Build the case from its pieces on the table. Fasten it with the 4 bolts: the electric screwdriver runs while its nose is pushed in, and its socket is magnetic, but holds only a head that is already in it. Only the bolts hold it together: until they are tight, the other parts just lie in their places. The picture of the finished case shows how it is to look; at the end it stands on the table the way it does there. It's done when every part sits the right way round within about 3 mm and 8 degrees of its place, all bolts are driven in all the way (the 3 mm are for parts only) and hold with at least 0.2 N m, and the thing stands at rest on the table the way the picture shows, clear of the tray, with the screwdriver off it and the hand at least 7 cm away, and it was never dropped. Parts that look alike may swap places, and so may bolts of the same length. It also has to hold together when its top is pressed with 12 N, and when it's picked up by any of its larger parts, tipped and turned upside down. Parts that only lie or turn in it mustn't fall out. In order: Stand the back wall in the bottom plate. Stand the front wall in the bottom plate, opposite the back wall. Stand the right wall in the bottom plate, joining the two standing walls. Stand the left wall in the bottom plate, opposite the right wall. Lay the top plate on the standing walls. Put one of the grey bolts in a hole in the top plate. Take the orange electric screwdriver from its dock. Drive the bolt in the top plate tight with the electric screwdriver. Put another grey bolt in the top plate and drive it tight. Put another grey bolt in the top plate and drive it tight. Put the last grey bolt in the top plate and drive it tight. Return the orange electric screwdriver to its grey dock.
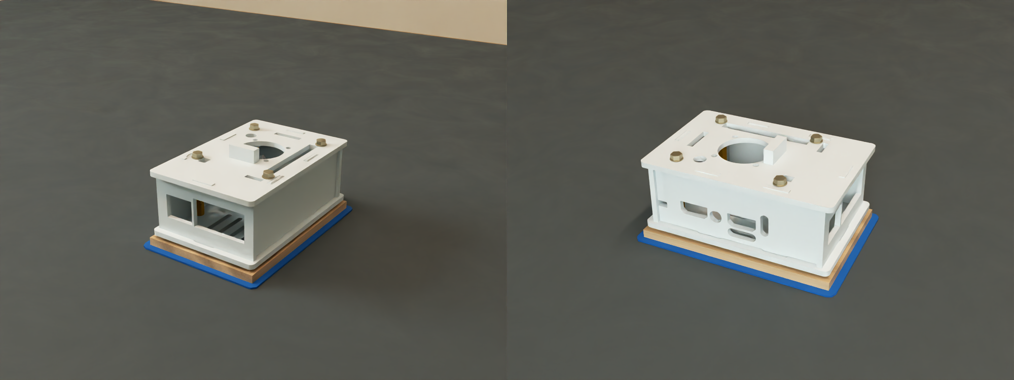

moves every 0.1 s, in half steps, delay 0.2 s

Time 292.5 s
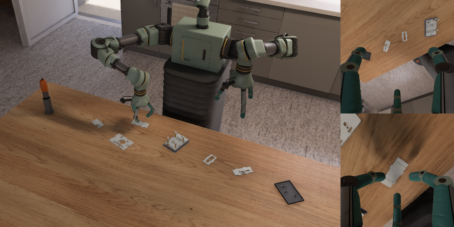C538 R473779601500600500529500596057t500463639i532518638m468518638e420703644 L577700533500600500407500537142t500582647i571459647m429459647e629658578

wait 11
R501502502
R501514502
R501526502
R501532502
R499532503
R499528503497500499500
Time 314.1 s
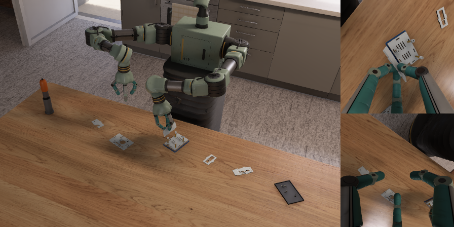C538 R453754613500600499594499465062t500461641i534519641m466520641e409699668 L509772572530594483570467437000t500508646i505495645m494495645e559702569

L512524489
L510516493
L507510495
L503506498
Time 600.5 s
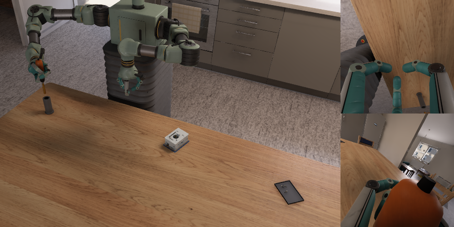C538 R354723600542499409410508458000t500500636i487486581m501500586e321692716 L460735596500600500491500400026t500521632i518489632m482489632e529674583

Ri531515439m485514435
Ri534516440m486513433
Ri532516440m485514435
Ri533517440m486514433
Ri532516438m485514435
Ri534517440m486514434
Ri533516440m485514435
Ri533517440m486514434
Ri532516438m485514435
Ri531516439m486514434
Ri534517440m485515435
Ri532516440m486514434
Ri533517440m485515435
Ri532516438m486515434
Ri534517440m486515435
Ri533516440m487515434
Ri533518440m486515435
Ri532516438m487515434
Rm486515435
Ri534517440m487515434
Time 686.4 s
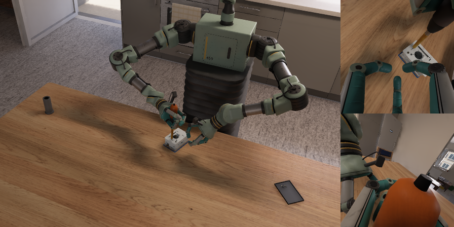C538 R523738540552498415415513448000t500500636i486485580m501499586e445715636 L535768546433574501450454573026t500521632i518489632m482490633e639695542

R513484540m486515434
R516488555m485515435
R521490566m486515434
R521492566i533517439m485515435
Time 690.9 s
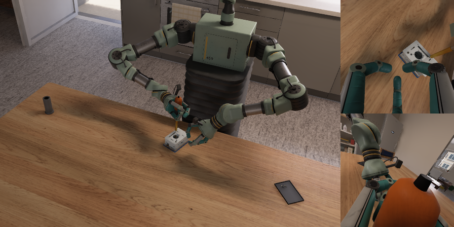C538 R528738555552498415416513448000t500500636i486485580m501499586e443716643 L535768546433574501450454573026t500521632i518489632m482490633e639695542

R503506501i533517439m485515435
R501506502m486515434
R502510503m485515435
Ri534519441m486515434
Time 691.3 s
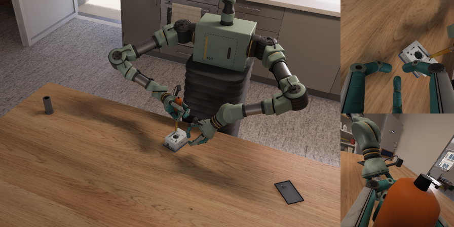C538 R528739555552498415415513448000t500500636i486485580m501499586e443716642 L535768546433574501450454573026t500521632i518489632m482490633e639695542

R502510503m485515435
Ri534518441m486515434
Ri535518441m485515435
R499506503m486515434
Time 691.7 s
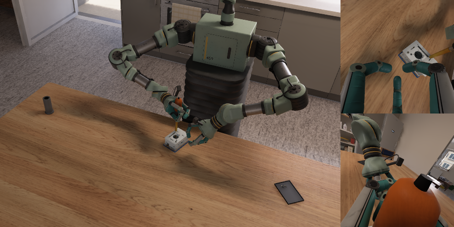C538 R528740555552499415415513448000t500500636i486485580m501499586e443716642 L535768546433574501450454573026t500521632i518489632m482490633e639695542

R499506503m485515435
Rm486515434
Rm485515435
R502506503i533517439m486515434
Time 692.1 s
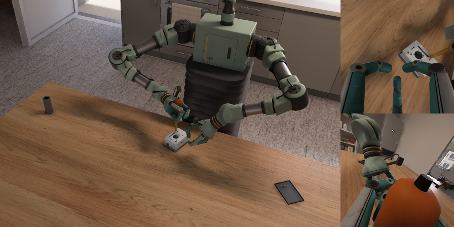C538 R528740555552499415415513448000t500500636i486485580m501499586e443716642 L535768546433574501450454573026t500521632i518489632m482490633e639695542

Rm485515435
R502506503m486515434
Ri534519441m485515435
Rm486515434
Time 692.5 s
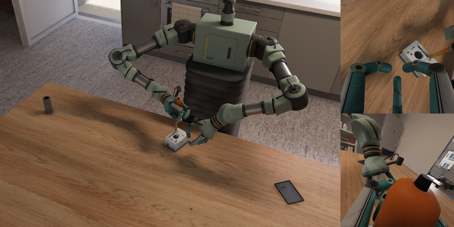C538 R528740555552499415415513448000t500500636i486485580m501499586e443716642 L535768546433574501450454573026t500521632i518489632m482490633e639695542

R501506504m485515435
Rm486515434
R501506504i534518441m485515435
Rm486515434
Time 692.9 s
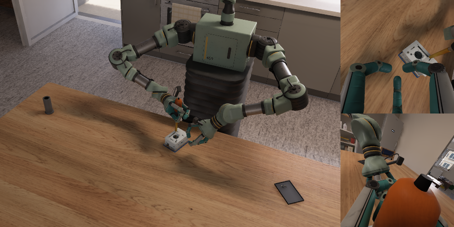C538 R528740555552499415415513448000t500500636i486485580m501499586e443716642 L535768546433574501450454573026t500521632i518489632m482490633e639695542

Ri533517441m485515435
R502506503i534518441m486515434
Rm485515435
Ri535518441m486515434
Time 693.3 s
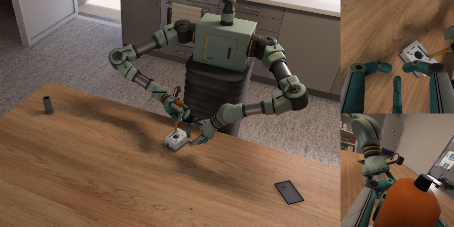C538 R528741555552499415415513448000t500500636i486485580m501499586e443717642 L535768546433574501450454573026t500521632i518489632m482490633e639695542

Rm485515435
R502506503m486515434
Rm485515435
R501506504m486515434
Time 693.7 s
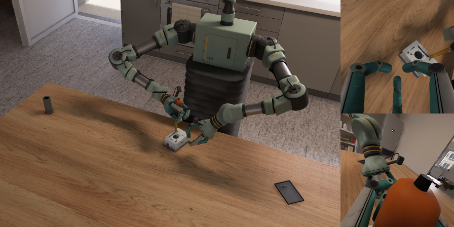C538 R528741555552499415415513448000t500500636i486485580m501499586e443717642 L535768546433574501450454573026t500521632i518489632m482490633e639695542

Ri533517439m485516435
Rm486515434
Rm485516435
Ri534519441m486515434
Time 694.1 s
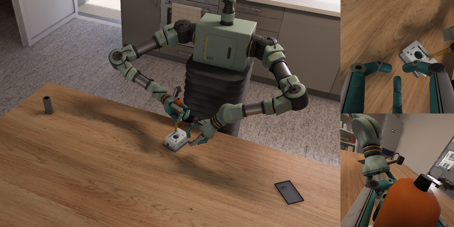C538 R528741555552499415415513448000t500500636i486485580m501499586e443717642 L535768546433574501450454573026t500521632i518489632m482490633e639695542

Rm485516435
Rm486515434
Rm485516435
Ri534518441m486515434
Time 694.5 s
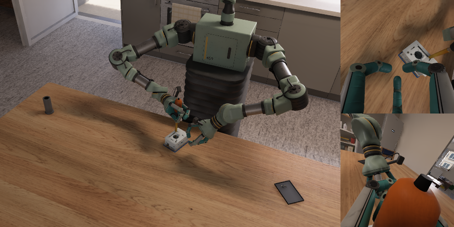C538 R528741555552499415415513448000t500500636i486485580m501499586e443717643 L535768546433574501450454573026t500521632i518489632m482490633e639695542

Rm485516435
Ri535518441m486515434
Ri535519441m485516435
Ri534519441m486515434
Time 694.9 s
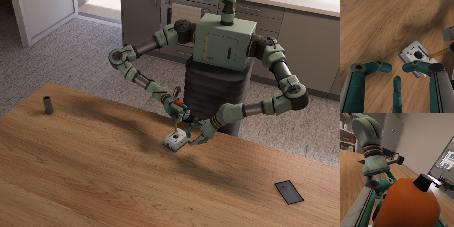C538 R528741555552499415415513448000t500500636i486484580m501498586e443717643 L535768546433574501450454573026t500521632i518489632m482490633e639695542

Rm485516435
Rm486515434
R502500503i534518442m485516435
R502498503i535518441m486515434
R501496502i533518439m485516435
R502496503m486515434
R502496503500496500500i534519441m485515435
R505496504500494500500i534518441m486515434
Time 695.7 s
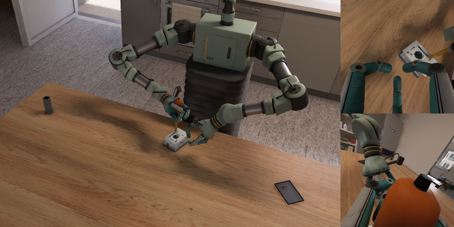C538 R528740555552499415415513448000t500500636i486484580m501498586e443717642 L535768546433574501450454573026t500521632i518489632m482490633e639695542

R506498505500492500500i535518441m485515435
R506498505498492501500m486515434
R503496505m485515435
R502496503m486515434
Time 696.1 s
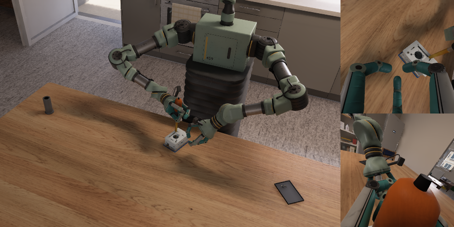C538 R529740555555499416417513446000t500500636i486484580m501498586e443716643 L535768546433574501450454573026t500521632i518489632m482490633e639695542

R502494503i533518439m485515435
Ri534519441m486515434
R501492502500500500500i534518442m485515435
Ri535518441m486515434
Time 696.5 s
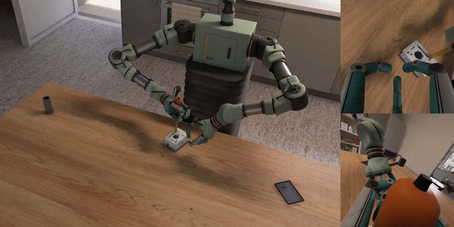C538 R529740556556498417418512444000t500500636i486484580m501498586e443716643 L535768546433574501450454573026t500521632i518489632m482490633e639695542

R501490502m485515435
Rm486515434
R501490502m485515435
R501490502i534519441m486515434
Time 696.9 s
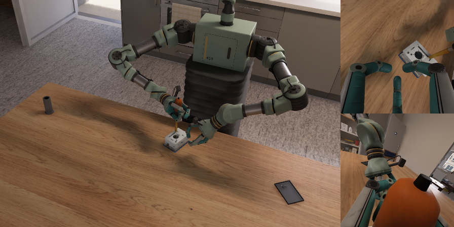C538 R529740556556497417418513444000t500500636i485484580m501499586e443716643 L535768546433574501450454573026t500521632i518489632m482490633e639695542

Rm485515435
R503494501i534518442m486515434
Ri535518441m485515435
Ri533518439m486515434
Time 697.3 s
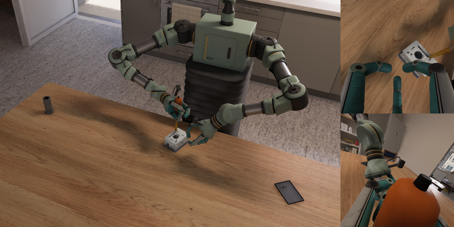C538 R529739555556498417418513444000t500500636i485484580m501498586e442716643 L535768546433574501450454573026t500521632i518489632m482490633e639695542

Ri534519441m485515435
R502496503i534518441m486515434
Ri535518441m485515435
Rm486515434
R501496502m485515435
Rm486515434
Ri533518439m485515435
Ri534519441m486515434
Ri534518442m485515435
Ri535518441m486515434
Ri533518439m485515435
Ri534519441m486514434
Ri534518441m484515435
Rm485514434
Rm484515435
Rm485514434
Ri535518441m484515435
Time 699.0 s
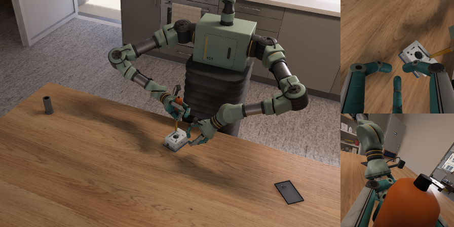C538 R529738555556498417418512444000t500500636i485485580m501499586e442716643 L535768546433574501450454573026t500521632i518489632m482490633e639695542

Rm485514434
Rm484515435
Rm485514434
Rm484515435
Ri533518439m485514434
Rm484515435
Ri533517439m485514434
Ri534519441m484515435
Rm485514434
Rm484515435
Rm485514434
Ri534518442m484515435
Ri534517441m485514434
Rm484515435
Ri534518442m485514434
Rm484515435
Ri535518441m485514434
R498492501500502500500m484515435 L505494497
R494482502502506499500m485514434 L514488488
R478478503501510497500m484515435 L524480479e512466499
R456476506m485514434e484480530 L532474476
R427482511500508500500i533518439m484515435 L537470480502498499500
R400484517m485514434 L542472491507494495500
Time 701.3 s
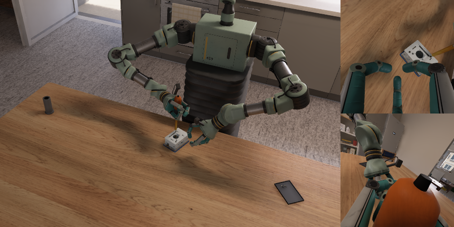C538 R527737555554497416417513447000t500500636i485485580m501499586e442715644 L537766544433574501450454573026t500521632i518489632m482490633e640694542

R381490521i533517439m484515435e472464590 L554478494513484491500
R371494520i534519441m485514434 L573484486523472484500
R367494521m484515435 L593486473532458480500
R364494521m486514434 L610488459541448475500
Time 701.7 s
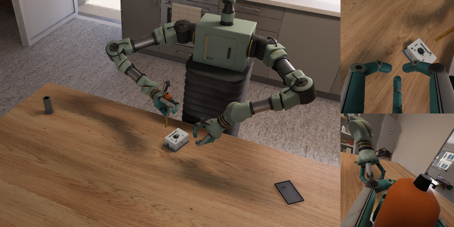C538 R510735558551497414415513449000t500500636i485485580m501499586e437710658 L545762541436577501444452567026t500521632i518489632m482490633e647686543

R369494522m484515435 L621492451543440471500
R383494520i534518442m486514434 L628496446543436471500
R400494517i535518441m484515435 L631498447540432470500
R423494514i533518439m486514434 L632498446537430470500
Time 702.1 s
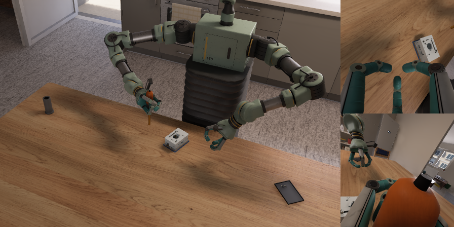C538 R489734560551497414415513449000t500500636i485485580m501499586e435703668 L562762534447585501422450537026t500521632i518489632m482490633e657682546

R445494511i534519441m484515435 L631498447535428469500e544474521
R462494509i534518441m486514434 L631498447532428469500
R477494506m484515435 L631498447530426470500
Ri535519441m486514434 L631498447527426469500
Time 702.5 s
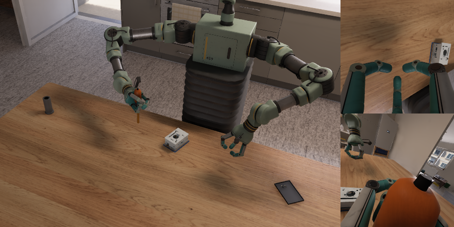C538 R479734562551497414415513449000t500500636i485485580m501499586e434699672 L582762525460592501408460496026t500521632i518489632m482490633e665679550

Ri533518439m484515435 L630498445523424470500e528496517
Ri534519441m486514434e500496493 L630498445520424469500
Ri534518442m485515435 L630498445517424469500e522506511
Ri535518441m486515434 L630498445513424469500
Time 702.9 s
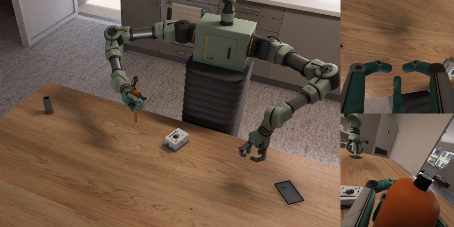C538 R477734562551497414415513449000t500500636i485485580m501499586e434699673 L602762517475597501413478456026t500521632i518489632m482490633e671677553

Ri533518439m485515435 L626504447511424470500
Ri534519441m486515434 L623512452508428473500
Ri534518441m485515435 L613526459505438475500e506522501
Rm486515434 L599544464503450479500
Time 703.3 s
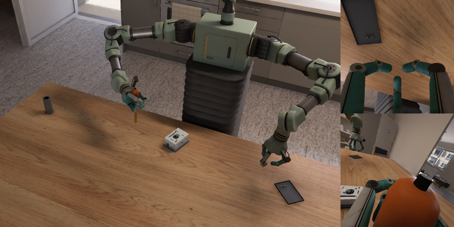C538 R477734562551497414415513449000t500500636i485484580m501499586e434698672 L619763509488599501432492427026t500521632i518489632m482490633e673677555

Ri535519441m485515435 L580564472501464484500
Ri533518439m486515434 L563580479500476490500
Ri534519441m485515435 L545582484
Ri534518442m486515434 L532574490
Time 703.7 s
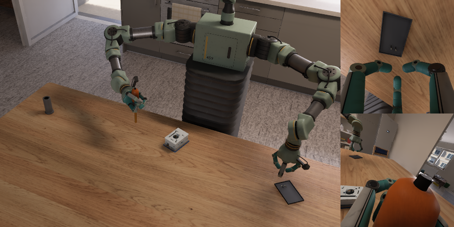C538 R477734562551497414415513449000t500500636i485484580m501499586e434698672 L635771503499600501454500411026t500521632i518489632m482490633e674683555

Ri535518441m484515435 L520558494
R502496503i533518439m486514434 L512540497
Ri534519441m484515435 L508524497
Ri534518441m485514434
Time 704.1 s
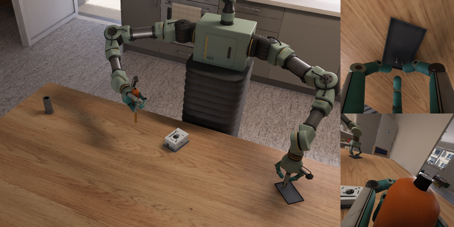C538 R477734562551497414415513449000t500500636i485484580m501499586e434698672 L639782502500600501456501410026t500521632i518489632m482490633e673688554

Rm484515435
Ri535519441m485514434
Ri533518439m484515435
Ri534519441m485514434
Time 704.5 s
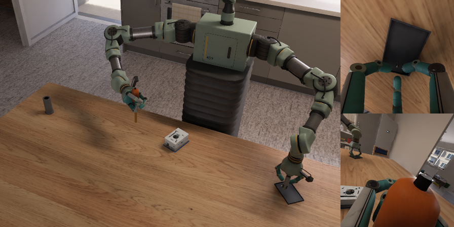C538 R477734562551497414415513449000t500500636i485484580m501499586e434698672 L640783501500600501456501410026t500521632i518489632m482490633e672690553

R501496502i534518442m484515435
Ri535518441m485514434
Ri533518439m484515435
Ri534519441m485514434
Ri534518441m484515435
Rm486514434
Ri535519441m484515435
Ri533518439m486515434
Ri534519441m485515435
Ri534518442m486515434
Ri535518441m485515435
Ri533518439m486515434
Ri534519441m485515435
Ri534518441m486515434
Ri534518442m485515435
Ri535519441m486515434
Ri533518439m485515435 Lt500498500i499501500m502501500
Ri534519441m486515434 L499500503t500494500i496503500m505502500
Ri534518442m485515435 L499504503
Ri535518441m486515434 L499508503i496502500m505502500
Ri533518439m484515435 L500510500t500496500i496502500m504503500
Ri534519441m486515434 L500512500i496502500m504503500
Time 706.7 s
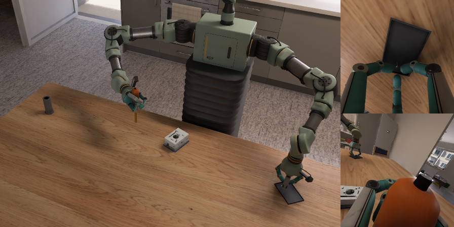C538 R477734563551497414415513449000t500500636i485484580m501499586e434698672 L640784501500600501456501410016t500515632i514492632m486492633e672690553

Ri534518441m484515435 L500512500t500496500i496503500m504503500
Ri534518442m485514434 L503510498t500496500i496503500m505503500
Ri535519442m484515435 L503506493t500501500i501500500m500499500
Ri533518439m485514434 L504496492t500506500i504497500m495497500
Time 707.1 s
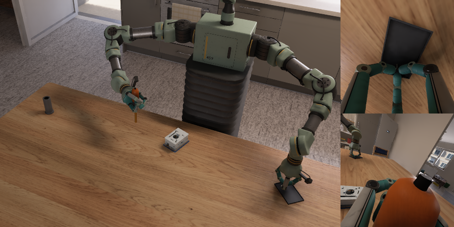C538 R477734562551497414415513449000t500500636i485484580m501499586e434698672 L640786501500600501456501410005t500511632i510495633m491495633e671691553

Ri534519441m484515435 L504484495t500501500i501499500m498499500
Ri534518442m485514434 L503478498t500507500i507496500m492496500
Ri535518441m484515435 L503476501t500506500m493496500
Ri533518439m485514434 L501482502i506497500
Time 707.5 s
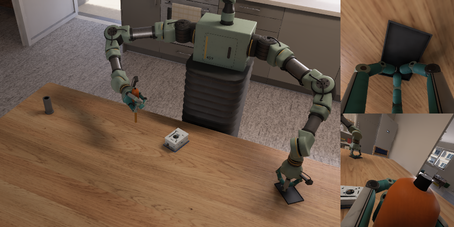C538 R477734562551497414415513449000t500500636i485484580m501499586e434698672 L640785500500600501456501410012t500514633i512493633m488493633e671691553

Ri534519441m484515435 Lt500503500i503498500
Ri534518441m485514434
Ri534518442m484515435
Ri535519442m486515434
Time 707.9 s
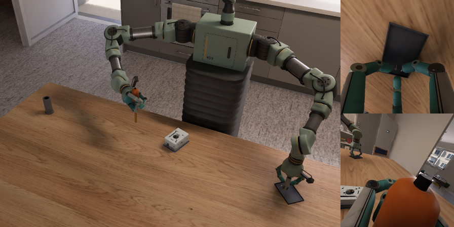C538 R477734563551497414415513449000t500500636i485484580m501499586e434698672 L640783500500600501456501410026t500521632i518489633m482489633e671690553

Ri533518439m484515435
Ri534519441m486515434
Ri534518442m485515435
Ri535518441m486515434 L501496502
Ri533518439m485515435
Ri534519441m486515434
Ri534518441m485515435
Ri534518442m486515434
Ri535519442m485515435
Rm486515434
Ri533518439m485515435
Rm486515434
Ri534519441m485515435
Ri534518441m486515434
Ri535518441m485515435 L501498504
Rm486515434 L500498510
Rm485515435 L497498514
Rm486515434 L497498514
Ri533518439m484515435
